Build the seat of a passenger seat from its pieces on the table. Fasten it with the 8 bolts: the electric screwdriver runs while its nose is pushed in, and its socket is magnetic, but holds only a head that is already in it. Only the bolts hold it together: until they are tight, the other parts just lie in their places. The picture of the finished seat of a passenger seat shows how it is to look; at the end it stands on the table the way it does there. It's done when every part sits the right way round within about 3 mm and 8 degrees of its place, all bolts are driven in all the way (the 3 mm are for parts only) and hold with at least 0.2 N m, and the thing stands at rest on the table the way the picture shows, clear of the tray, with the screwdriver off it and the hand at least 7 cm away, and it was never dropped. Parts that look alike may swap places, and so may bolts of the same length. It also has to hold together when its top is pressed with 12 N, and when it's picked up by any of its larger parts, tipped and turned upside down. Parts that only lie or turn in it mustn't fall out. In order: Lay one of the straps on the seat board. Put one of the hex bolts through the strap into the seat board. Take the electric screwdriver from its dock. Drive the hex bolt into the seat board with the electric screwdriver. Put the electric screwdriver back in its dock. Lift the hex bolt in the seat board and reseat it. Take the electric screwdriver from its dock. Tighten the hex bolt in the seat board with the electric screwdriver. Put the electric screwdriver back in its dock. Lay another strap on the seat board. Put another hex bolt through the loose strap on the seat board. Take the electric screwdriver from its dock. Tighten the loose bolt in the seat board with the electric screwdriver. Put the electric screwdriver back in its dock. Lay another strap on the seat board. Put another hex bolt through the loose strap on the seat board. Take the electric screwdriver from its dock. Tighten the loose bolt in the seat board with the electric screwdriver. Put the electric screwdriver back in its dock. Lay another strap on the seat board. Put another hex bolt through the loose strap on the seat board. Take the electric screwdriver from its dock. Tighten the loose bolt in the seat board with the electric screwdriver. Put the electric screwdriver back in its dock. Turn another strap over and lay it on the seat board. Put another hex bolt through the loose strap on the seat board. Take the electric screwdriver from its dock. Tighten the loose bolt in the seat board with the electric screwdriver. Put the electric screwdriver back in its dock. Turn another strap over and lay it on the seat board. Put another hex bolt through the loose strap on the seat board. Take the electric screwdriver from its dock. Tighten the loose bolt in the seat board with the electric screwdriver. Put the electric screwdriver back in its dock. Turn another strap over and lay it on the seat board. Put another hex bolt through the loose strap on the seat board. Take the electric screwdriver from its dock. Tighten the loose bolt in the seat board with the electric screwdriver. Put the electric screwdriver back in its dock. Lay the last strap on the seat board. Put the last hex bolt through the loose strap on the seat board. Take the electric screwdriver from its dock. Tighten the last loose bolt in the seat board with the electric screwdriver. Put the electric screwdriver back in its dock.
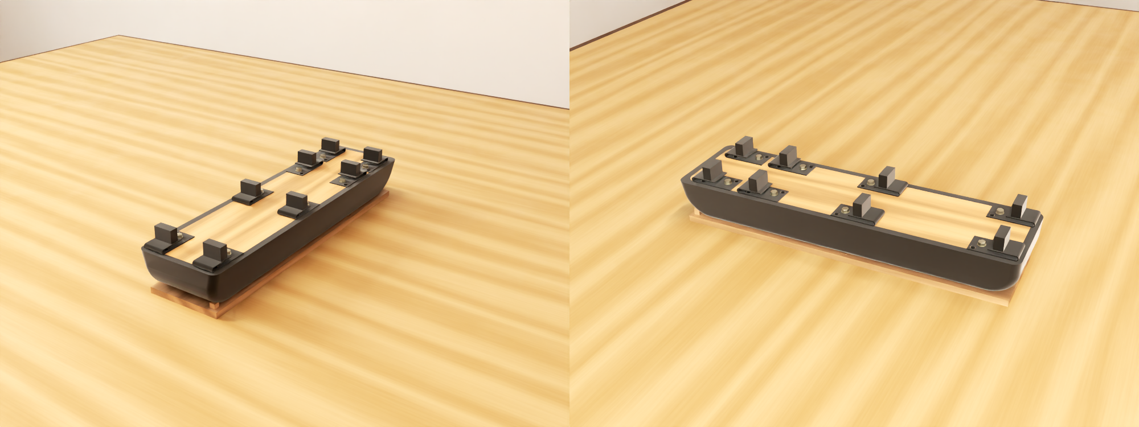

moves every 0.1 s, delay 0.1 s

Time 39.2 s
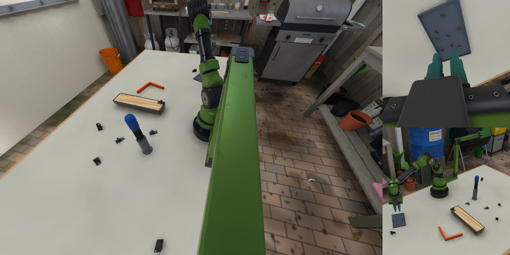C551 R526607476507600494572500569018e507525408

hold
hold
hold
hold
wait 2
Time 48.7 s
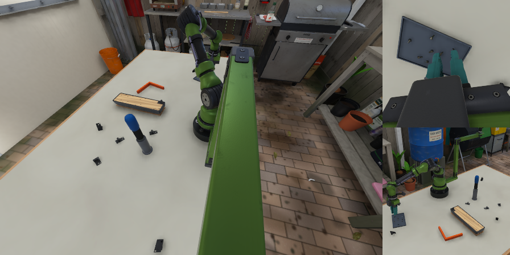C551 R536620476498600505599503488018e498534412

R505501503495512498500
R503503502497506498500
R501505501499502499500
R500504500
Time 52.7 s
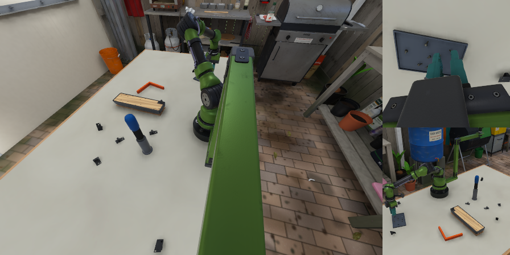C551 R538621477501600500597499477018e498537415

R500498501500489500500
R500497502500482500500
R500496501500476500500
R500495500500473500500
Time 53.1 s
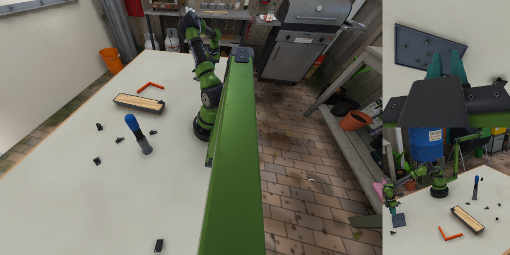C551 R538621477501600500600499493018e500536415

R500497500500474500500
R500500501500479500500
R500504501500487500500
R500507501500494500500
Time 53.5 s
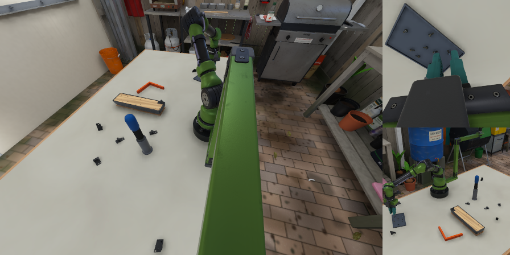C551 R538619477501600500596499529018e503533414

R499506500
R500503500
hold
R500500500
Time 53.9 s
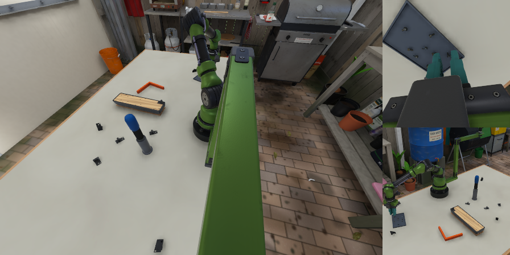C551 R538622477501600500594499535018e504534414

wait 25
R500500500500500500495
R500500500500503500500
R500501499501507499500e492503499
R499502499502512497500
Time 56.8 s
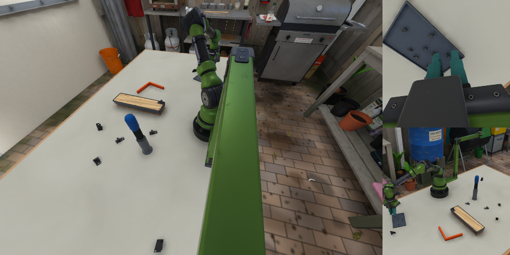C551 R538622477501600500594499533014e504534414

R498503499502518496500
R497503499504525496500
R497503498505529495500
R497504498506531495500
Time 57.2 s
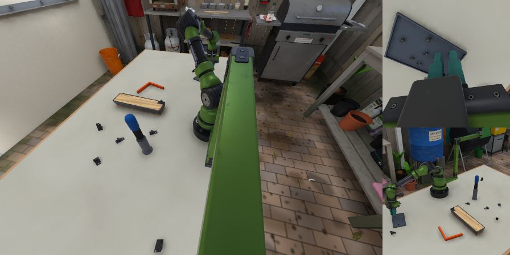C551 R537623477506600503600494506013e497535413

R497504497507531495500
R497504497508531495500e472514492
R497504497509532496500
R497505497510532497500
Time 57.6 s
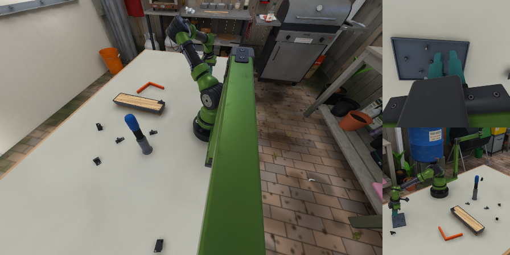C551 R535625475518598509588488454013e483542409

R497505498510530497500
R497505498510528497500
R498506498509524498500e479522493
R499507498507518499500
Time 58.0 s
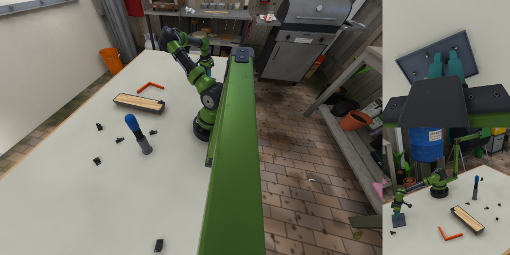C551 R534626475526596513563494423013e476548407

R499508499505512499500
R500508499503507499500
R500507500
R500504500
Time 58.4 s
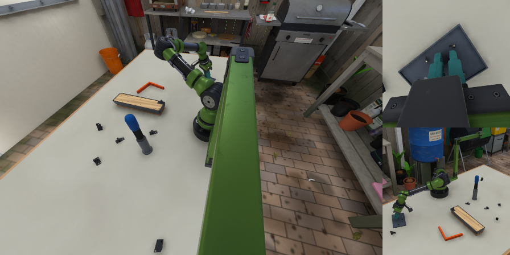C551 R534630474531594516546500411013e471555406

hold
hold
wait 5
R500500500500500500496
hold
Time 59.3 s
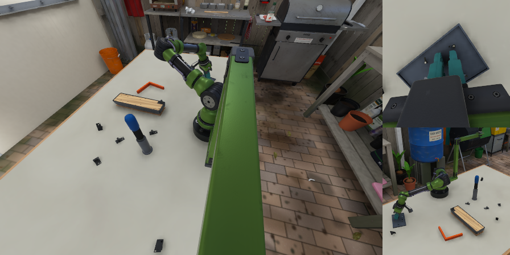C551 R534631474531594515546500411013e471555406

R500500500500500500496
R500500500500500500497
hold
hold
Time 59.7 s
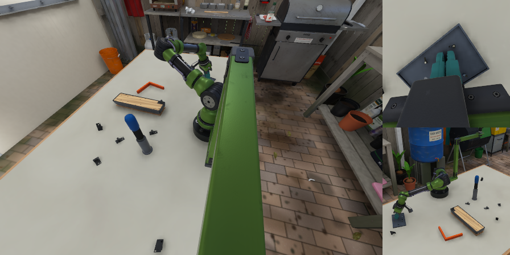C551 R534631474531594515546500411006e471555406

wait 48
R500496500
R499491500
R499483499
R499477499
R499472500
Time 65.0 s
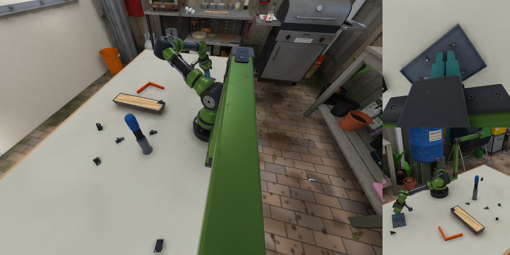C551 R533627474531594516546500411006e471553405

R499470502
R500475501
R501483501
R501491501
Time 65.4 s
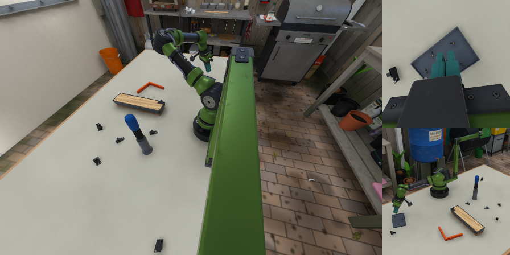C551 R533615474531594516546500411006e472546402

hold
hold
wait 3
Re503494499
Re512481498
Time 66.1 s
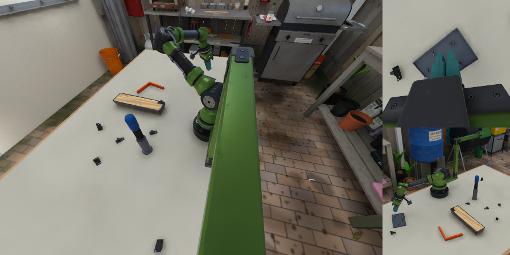C551 R534612474531594515546500411006e472545402

Re520471497
Re523469496
Re525472497
Re525476498
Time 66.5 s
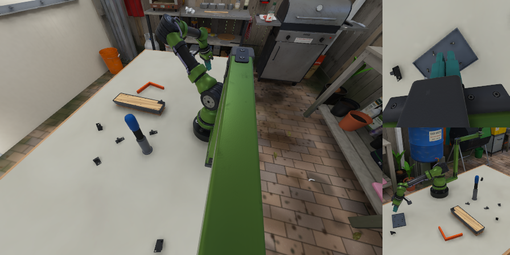C551 R534613474531594515546500411006e480535401

Re525479498
Re526481499
Re526483499
Re526486500
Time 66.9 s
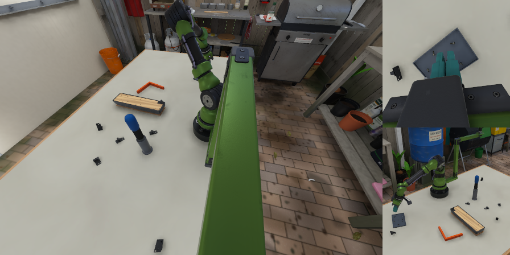C551 R534613474531594516546500411006e491525400

Re525488500
Re525490500
Re525491500
Re524493501
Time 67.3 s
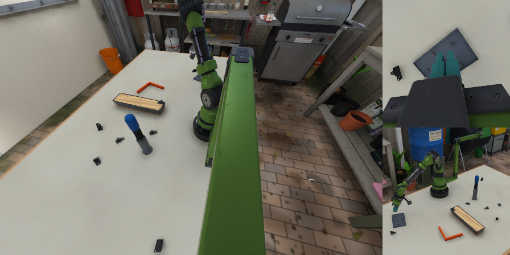C551 R534612474531594516546500411006e502520400

Re523494501
Re519496501
R500500500
hold
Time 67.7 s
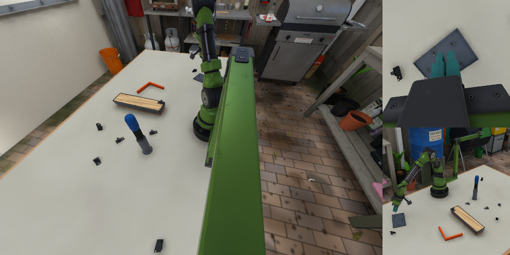C551 R534612474531594516546500411006e511517400

hold
hold
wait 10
R498500499
R495500495500499500500
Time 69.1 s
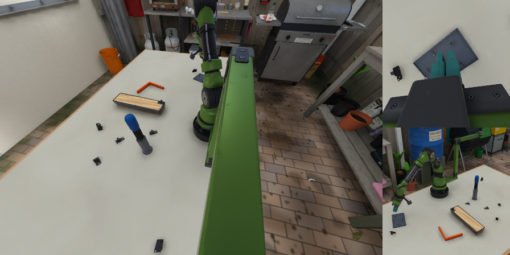C551 R534612474531594516546500411006e512517400

R490499490500498500500e492496491
R482499483500497500500
R474498475500496500500
R467496469499495501500
